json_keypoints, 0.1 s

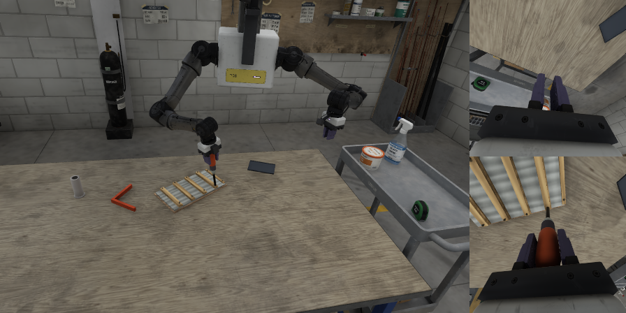R 470 -159 195, -10 13 -99, -66 74 16, 35. L 448 370 334, 0 0 -100, -88 -47 0, 14. Base. Camera 1647 -128 969, -84 5 -54, 2 100 6
{"right": {"points": [481.9, -174.1, 313.1, 488.3, -178.6, 190.3, 452.4, -138.5, 199.1]}, "left": {"points": [448.4, 370.2, 454.2, 433.1, 361.9, 334.2, 463.2, 377.8, 334.1]}, "base": [0.0, 0.0, 0.000]}

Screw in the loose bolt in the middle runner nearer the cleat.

{"right": {"points": [499.7, -195.5, 304.3, 486.1, -178.8, 185.8, 473.2, -164.4, 191.0]}, "left": {"points": [447.7, 370.7, 453.7, 432.4, 362.5, 333.8, 462.5, 378.4, 333.7]}, "base": [-0.1, 0.0, 0.000]}
